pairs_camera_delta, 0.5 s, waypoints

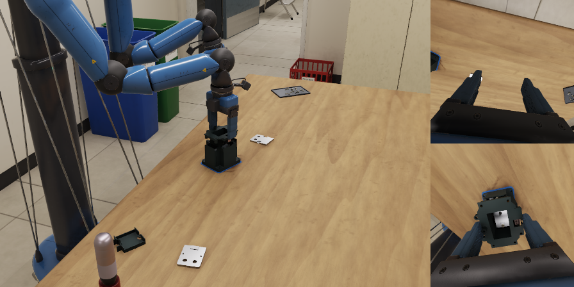R 22 -41 1424, 1 89 46, 68 33 -66, 74. L 26 -235 1679, 26 89 37, 36 -44 82, 76. Base. Camera 737, -2 -89 -46

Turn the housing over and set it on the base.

R: position x=+0 y=+9 z=+7 grip=-10 | base forward=+0 left=+0 turn_left=+0.0
